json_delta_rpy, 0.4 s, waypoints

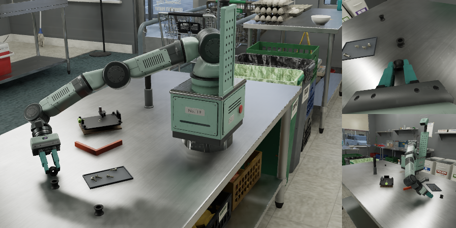R 369 477 23, -66 46 -59, 58 82 0, 27. Camera -629 1469 713, 44 -83 -35, -88 -47 -2

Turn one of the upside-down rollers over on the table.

{"arm": {"position": {"x": -1.7, "y": 0.2, "z": 10.2}, "rotation": {"roll": -8.4, "pitch": -12.2, "yaw": 0.9}, "grip": 0.24}}
